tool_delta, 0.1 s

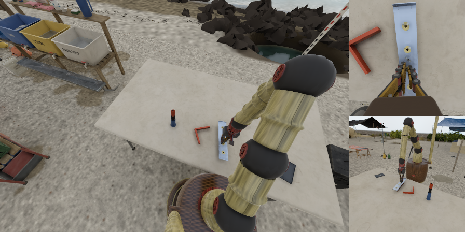R 356 905 354, 1 100 1, 98 -1 -20, 6. Base. Camera 983, 0 85 53, 100 0 0

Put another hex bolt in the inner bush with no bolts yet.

R499500503507501498495
